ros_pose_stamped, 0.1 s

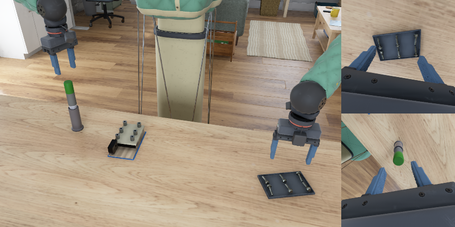R 557 -266 266, 0 0 -100, 94 -34 0, 56. L 655 516 102, 2 -1 -100, -1 100 -1, 93. Base. Camera 1413 334 721, -81 -21 -55, -24 97 0
right_pose: {position: {x: 0.5570, y: -0.2660, z: 0.2659}, orientation: {x: -0.819, y: -0.574, z: 0.000, w: 0.001}}
right_gripper: {position: 0.0557}
left_pose: {position: {x: 0.6550, y: 0.5156, z: 0.1017}, orientation: {x: -0.006, y: 1.000, z: -0.003, w: 0.008}}
left_gripper: {position: 0.0929}
base: {forward: 0.0000, left: 0.0000, turn_left: 0.000}

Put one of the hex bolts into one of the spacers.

right_pose: {position: {x: 0.5569, y: -0.2659, z: 0.2659}, orientation: {x: -0.819, y: -0.574, z: 0.000, w: 0.001}}
left_pose: {position: {x: 0.6611, y: 0.5085, z: 0.1008}, orientation: {x: -0.027, y: 0.998, z: 0.001, w: 0.050}}
left_gripper: {position: 0.0859}
